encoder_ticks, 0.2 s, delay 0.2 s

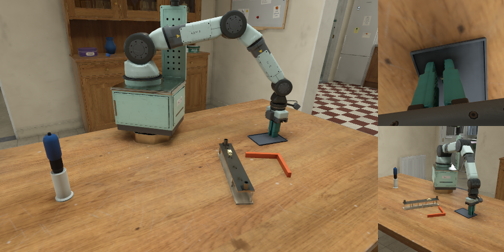R joints -105 70 -4 72 7 38 157, -132 541 15, -1 0 -100, 85 52 0, 13. Camera 911 387 472, -89 -21 -40, -24 97 2
850,2844,2001,2867,2123,2479,3837,13

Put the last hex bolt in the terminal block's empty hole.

850,2846,2001,2866,2123,2479,3837,0
